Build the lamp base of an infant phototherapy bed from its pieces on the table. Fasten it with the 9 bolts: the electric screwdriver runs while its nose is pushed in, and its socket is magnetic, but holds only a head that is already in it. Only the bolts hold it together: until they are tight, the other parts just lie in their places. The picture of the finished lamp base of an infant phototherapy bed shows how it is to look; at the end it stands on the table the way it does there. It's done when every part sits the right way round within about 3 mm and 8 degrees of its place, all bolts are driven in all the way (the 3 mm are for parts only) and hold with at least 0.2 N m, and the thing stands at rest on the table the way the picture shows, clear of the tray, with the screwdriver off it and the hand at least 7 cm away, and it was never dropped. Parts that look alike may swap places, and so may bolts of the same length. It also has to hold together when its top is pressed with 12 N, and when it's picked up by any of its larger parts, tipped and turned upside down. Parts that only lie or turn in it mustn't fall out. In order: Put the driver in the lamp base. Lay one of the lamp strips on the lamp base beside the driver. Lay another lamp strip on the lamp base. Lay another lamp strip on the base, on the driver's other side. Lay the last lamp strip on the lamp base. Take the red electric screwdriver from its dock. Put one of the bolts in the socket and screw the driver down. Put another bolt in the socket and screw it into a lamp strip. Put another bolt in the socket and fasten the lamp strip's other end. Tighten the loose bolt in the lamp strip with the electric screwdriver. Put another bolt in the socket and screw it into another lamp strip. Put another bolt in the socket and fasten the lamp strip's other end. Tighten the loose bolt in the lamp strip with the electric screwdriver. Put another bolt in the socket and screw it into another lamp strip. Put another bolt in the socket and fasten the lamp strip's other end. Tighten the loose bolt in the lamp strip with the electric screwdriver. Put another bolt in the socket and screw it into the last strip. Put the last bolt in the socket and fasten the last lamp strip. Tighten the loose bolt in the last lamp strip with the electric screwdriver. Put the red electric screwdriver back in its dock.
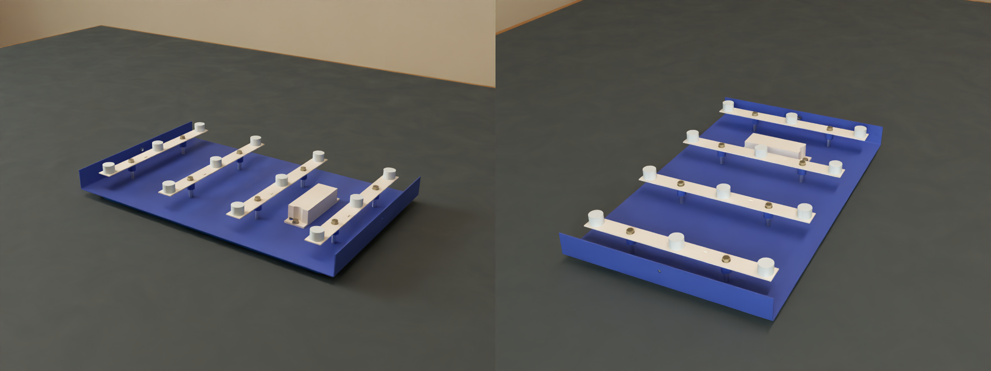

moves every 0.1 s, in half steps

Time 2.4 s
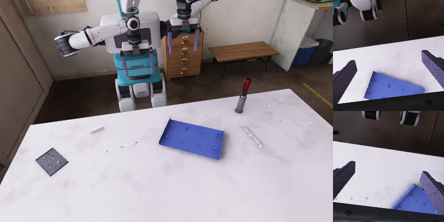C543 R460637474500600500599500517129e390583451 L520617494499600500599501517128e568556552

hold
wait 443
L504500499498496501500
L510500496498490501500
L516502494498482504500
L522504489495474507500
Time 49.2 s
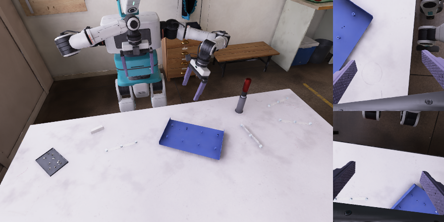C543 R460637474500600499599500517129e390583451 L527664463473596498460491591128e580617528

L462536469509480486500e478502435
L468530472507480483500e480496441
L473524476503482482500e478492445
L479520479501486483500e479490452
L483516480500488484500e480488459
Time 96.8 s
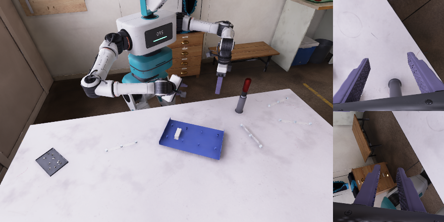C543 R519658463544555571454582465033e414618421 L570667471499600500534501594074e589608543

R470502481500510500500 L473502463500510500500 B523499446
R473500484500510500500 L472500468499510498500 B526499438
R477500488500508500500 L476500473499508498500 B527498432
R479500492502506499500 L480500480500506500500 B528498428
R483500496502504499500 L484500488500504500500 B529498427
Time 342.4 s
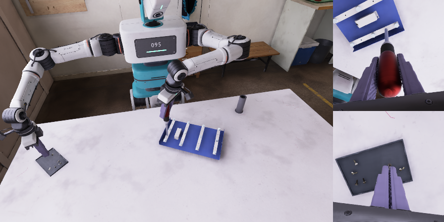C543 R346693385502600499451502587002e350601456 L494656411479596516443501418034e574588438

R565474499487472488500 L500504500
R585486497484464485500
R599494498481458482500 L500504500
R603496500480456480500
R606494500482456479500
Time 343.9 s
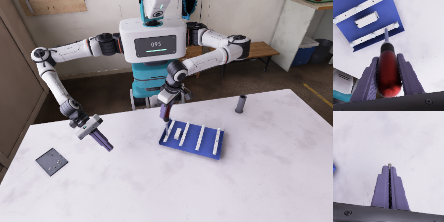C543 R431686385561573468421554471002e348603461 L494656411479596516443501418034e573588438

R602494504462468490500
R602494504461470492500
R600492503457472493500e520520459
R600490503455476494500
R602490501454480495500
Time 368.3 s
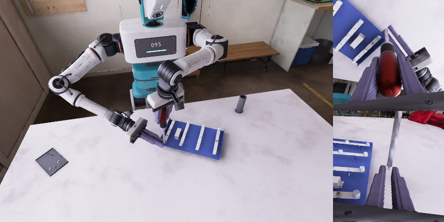C543 R492681387587526458457500410012e372624432 L491641388485596522418501443034e549584431

R487498506 L500496500
R468496506503500503500 L501492502
R451494505507500508503 L502490506
R432484501509502513500 L506492516500504500500
R419478499513502518497 L508494527500508500500
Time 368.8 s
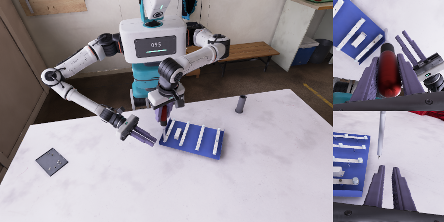C543 R479679388584535459455501410015e364618438 L492640391486596523416501445034e551584432

R431478497513500515500e458452540 L508498530500508500500
R451484495509500511500e476458521 L508500527500508500500
R459490493508502509500e490450506 L507502526500508500500
R461488494508502509500 L505500524500506500500
R461488494506500510500e503426492 L505502524500506500500
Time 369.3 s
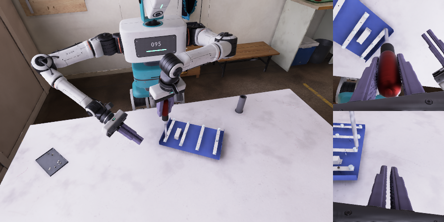C543 R465675386579547461454504411008e357603444 L494640399487597523413500451034e558583433

R461490494508500509500e506426492 L507504526502506499500e517504504
R466490495508500509500e503448500 L507504526502508499500
R477494498 L508504527500508500500
R490494498 L507500526500508500500
L508504525501506502500
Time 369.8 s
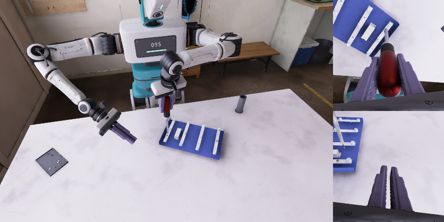C543 R458673385577552463454505412008e357591444 L496642405489597523410501457034e563584434

L505502514
hold
hold
hold
hold
hold
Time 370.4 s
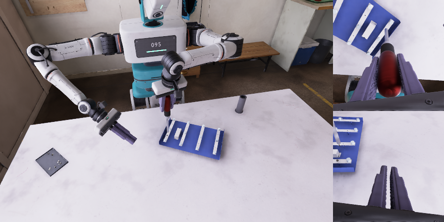C543 R459673385577553463454505412008e357591444 L496642407489596524409500458034e564584435

hold
hold
hold
hold
hold
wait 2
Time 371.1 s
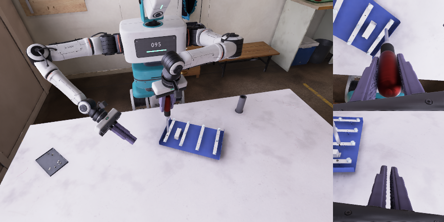C543 R459673385577552463454505412008e357591444 L496642407489596524409500458034e564584435

hold
hold
hold
hold
hold
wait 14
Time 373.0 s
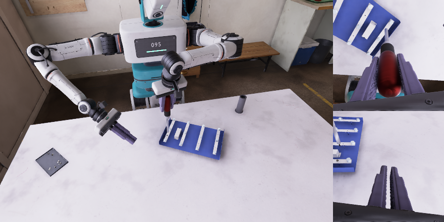C543 R459673385577552463454505412008e357591444 L496642407489596524409500458034e564584435

hold
hold
hold
hold
hold
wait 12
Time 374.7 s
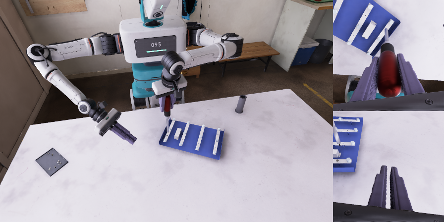C543 R459673385577552463454505412008e357591444 L496642407489596524409500458034e564584435

hold
hold
hold
hold
hold
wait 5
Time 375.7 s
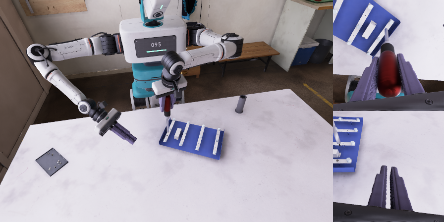C543 R459673385577552463454505412008e357591444 L496642407489596524409500458034e564584435

hold
hold
hold
hold
hold
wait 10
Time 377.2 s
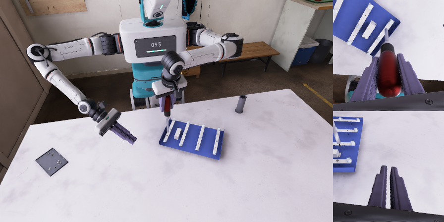C543 R459673385577552463454505412008e357591444 L496642407489596524409500458034e564584435

hold
hold
hold
hold
hold
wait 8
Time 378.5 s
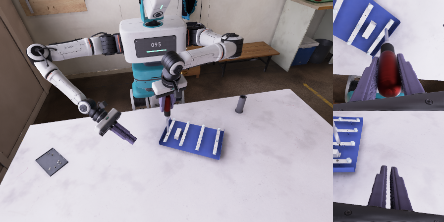C543 R459673385577552463454505412008e357591444 L496642407489596524409500458034e564584435

hold
hold
hold
hold
hold
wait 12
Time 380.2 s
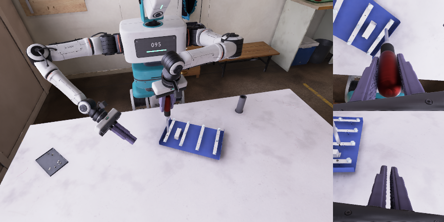C543 R459673385577552463454505412008e357591444 L496642407489596524409500458034e564584435

hold
hold
hold
hold
hold
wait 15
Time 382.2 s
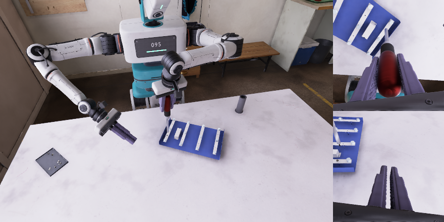C543 R459673385577552463454505412008e357591444 L496642407489596524409500458034e564584435

R497502497500502503500
R490504482497504505500
R474510459494508511500
R455516436489514518500
R436518418485518526500
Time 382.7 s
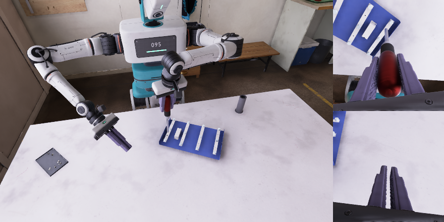C543 R451676374567558453446494416008e357593444 L496642407489596524409500458034e564584435

R414520405485522532500
R394520396488524537500e500518497
R372522399491526542500e500522500
R351522412498528544500e498524501 Le497496500
R340520430505530546500e497526503
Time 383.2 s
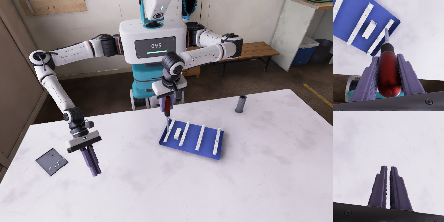C543 R417682347528572437436465431008e357599443 L496642407489596524409500458034e564585435

R330520457514530543500e498524504 L500496500499500498500
R332524484524526540500e497526505 Le499496498
R342520511532522533500e497522505
R357522540538520525500e500518506 Le503492497
R380522560542514514500e498524507
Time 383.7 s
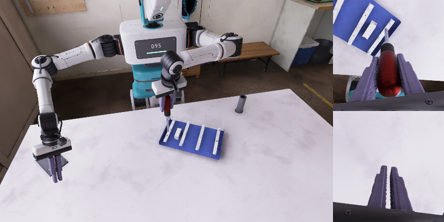C543 R374688348492591459434464434008e356605445 L496642407489596524409501458034e564584435

R402518573542510506500e498518507
R427516577540506500500
R448508574537502494500e498514504
R464502566532500491500
R476500558525500489500e498512504
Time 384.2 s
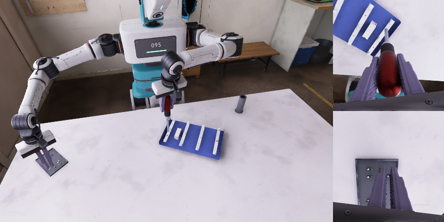C543 R358691368495600492432491428008e356609447 L496642407490596524409501458034e564584435

R484496543518500490500
R491500529513498494500
R498498513
hold
hold
hold
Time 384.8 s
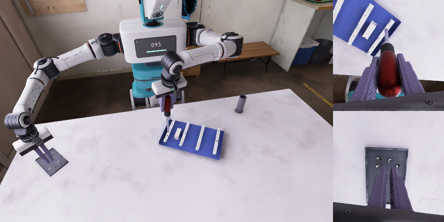C543 R356690374499600500432499427008e355609448 L496642407490596524409501458034e564584435

hold
hold
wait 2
R500502500 L498498501500502500500
R500510500 L501498510500504500500
R501520502502502499500 L504500520500506500500
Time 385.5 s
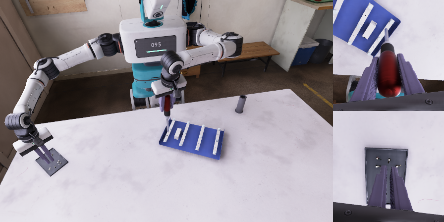C543 R356691373499600500432499427008e355610448 L496642408490596524409501459034e564584435

R503524500 L510500539500510500500
R500524500 L515502556500516500500
R500514500 L518502569500520500500
L518504575502520499500
L517510568502518499500
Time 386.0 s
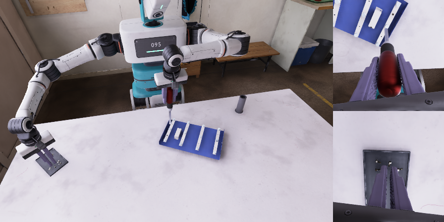C543 R356696374500600501431500427008e356611446 L500643424494597525404501474034e572584438

L515514556503516500500
L510520539503512500500
L505524524
L503520513502502499500
L500514506500502500500
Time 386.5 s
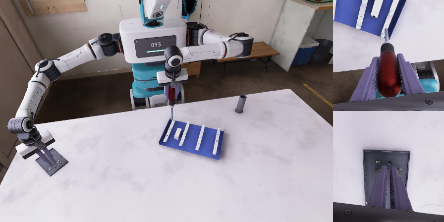C543 R356696373499600501431500427008e356611446 L502649434497596526402501482034e576586439

hold
L500500500
hold
hold
hold
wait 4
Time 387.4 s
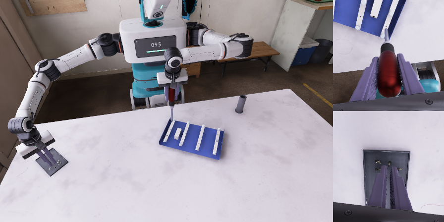C543 R356696373499600501431500427008e356611446 L502650434496596526401501483034e576587439

hold
hold
hold
hold
hold
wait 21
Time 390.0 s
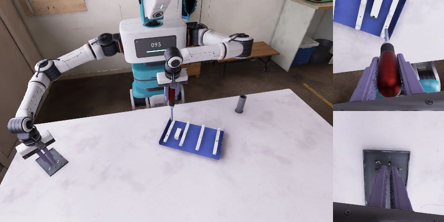C543 R356696373499600501431500427008e356611446 L502650434496596526401501483034e576587439

hold
hold
hold
hold
hold
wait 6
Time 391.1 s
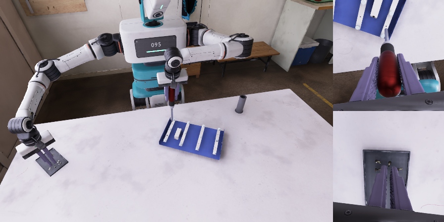C543 R356696373499600501431500427008e356611446 L502650434496596526401501483034e576587439

hold
hold
hold
hold
hold
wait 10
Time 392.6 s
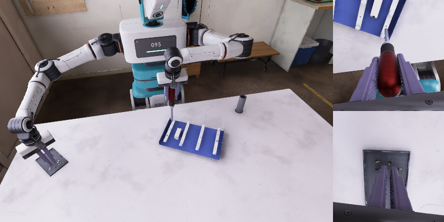C543 R356696373499600501431500427008e356611446 L502650434496596526401501483034e576587439

hold
hold
hold
hold
hold
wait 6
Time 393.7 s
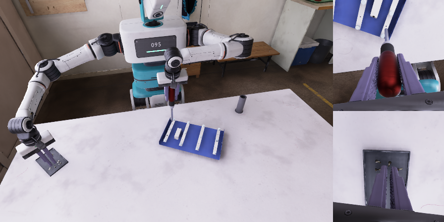C543 R356696373499600501431500427008e356611446 L502650434496596526401501483034e576587439

hold
hold
hold
hold
hold
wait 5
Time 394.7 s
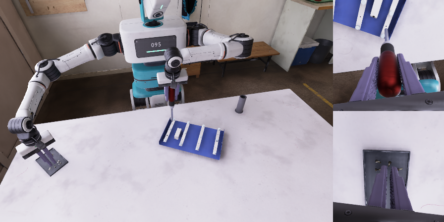C543 R356696373499600501431500427008e356611446 L502650434496596526401501483034e576587439

hold
hold
R500502500 L500500500
R500504500500498500500 L500504500
R500508500500496500500 L499508498
R497512500500496500500 L500510497
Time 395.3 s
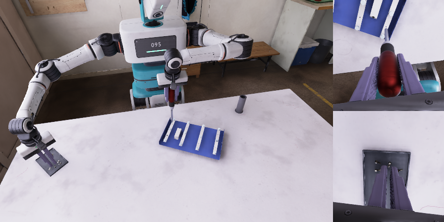C543 R356697373500600500433500426008e357612446 L502652434496596526401501483034e576587439

R497516500 L500510497
R498516501500498500500 L500510497
R500514500 L499510498
R502512499 L499508498
R500508500500500500493 L500504500
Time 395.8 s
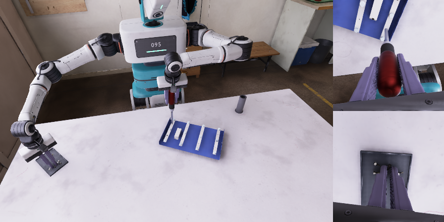C543 R356701373500600501434500425008e357613445 L502655433497596526401501483034e576589439

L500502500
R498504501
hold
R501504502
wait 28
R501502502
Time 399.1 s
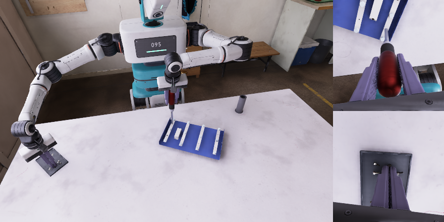C543 R356701373499600500434500425002e357613446 L502655433496596526401501483034e576589439

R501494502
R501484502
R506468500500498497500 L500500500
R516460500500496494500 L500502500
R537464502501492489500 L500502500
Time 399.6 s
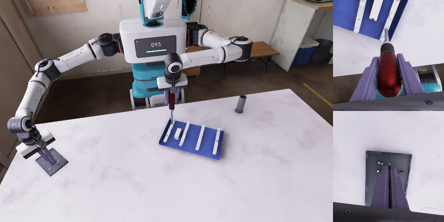C543 R359694374503600501436502424002e356611447 L502656433497596526401501483034e576590439

R559472504501488480500 L500502500
R582482506503484473500 L500504500
R597492508502480469500
R606496511502478466500
R610494513504476465500 L500504500
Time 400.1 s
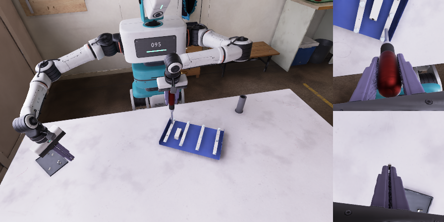C543 R381690376526596505451517415002e357612446 L502656433497596526401501483034e576590439

R608494512501476465500
R609496509501478465500
R609496509498480464500
R609496509495482464500
R607494507494482463500
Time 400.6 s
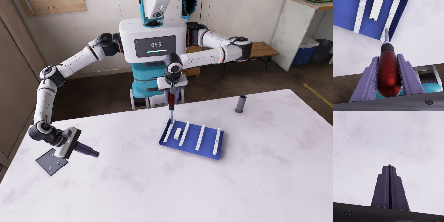C543 R415689380557581514481529406002e361618443 L502656433497596526401501483034e576590439

R609492509494482463500
R609490509494484463500
R607490510491484463500
R604492510491486463500
R604492507491488463500
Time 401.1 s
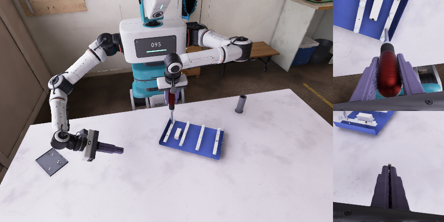C543 R445686383580557520506525403002e368628439 L502656433497596526401501483034e576590439

R603490506488488462500
R600490505487490464500
R602490507487492464500
R602488507488492462500
R594490508488494465500
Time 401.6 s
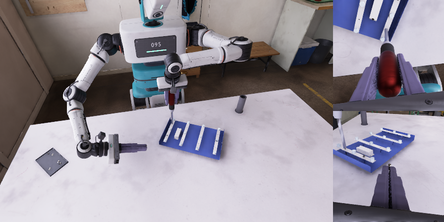C543 R473683385593528523522509403002e381642436 L502656433497596526401501483034e576590439

R582490508489494470500
R559492507492496478500
R538498504495498486500
R517500501
hold
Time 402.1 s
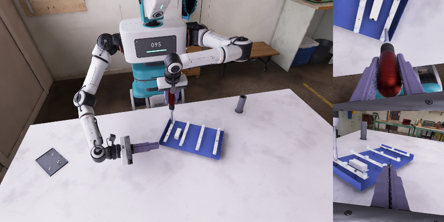C543 R485682386596514525525500403002e392649435 L502656433497596526401501483034e576590439

hold
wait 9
L499506498
L500508497
L502508496
L502510496
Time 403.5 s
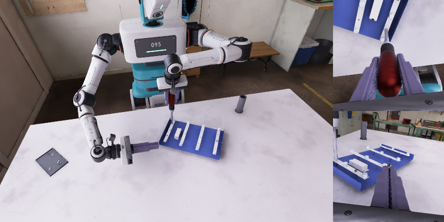C543 R485681386596514525525500403002e392648435 L502656433497596527401501483034e576590438

L500510494
hold
L500510497
hold
hold
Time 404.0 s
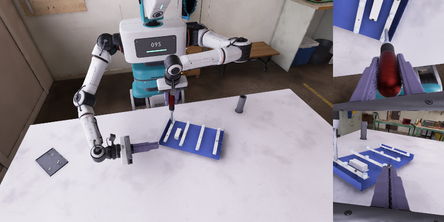C543 R485681386596514525525500403002e392648435 L502657433497596527401502483034e576591438

hold
hold
hold
hold
L502508496
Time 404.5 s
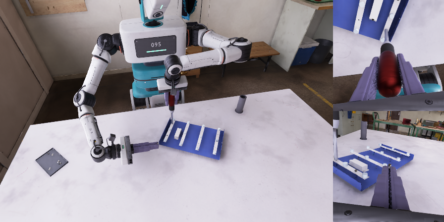C543 R485681386596514525525500403002e392648435 L502657433497596527401502483034e576591438

hold
hold
hold
hold
L500508497
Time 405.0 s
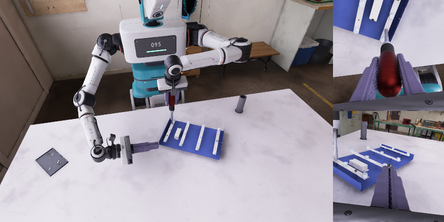C543 R485681386596514525525500403002e392648435 L502657433497596528401501483034e576591438

hold
hold
hold
hold
L502508496
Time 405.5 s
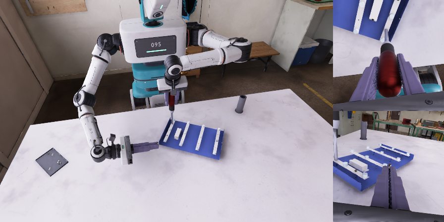C543 R485681386596514525525500403002e392648435 L502657433497596527401502483034e576591438

hold
hold
hold
hold
L500508497
